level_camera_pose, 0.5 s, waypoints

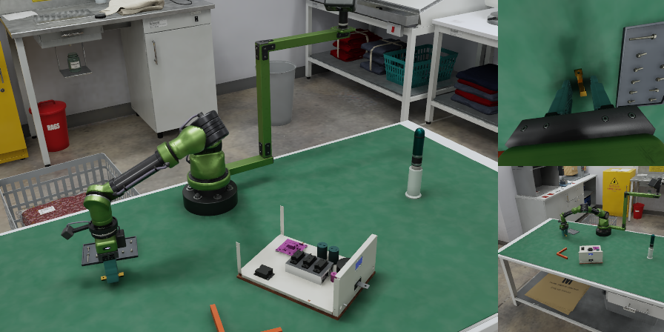R -387 890 1159, 0 100 0, -28 0 96, 36. Camera 905, -2 46 89, 100 4 0
R403722540500600500472500596036

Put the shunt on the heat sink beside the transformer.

R403722540500600500472500596023
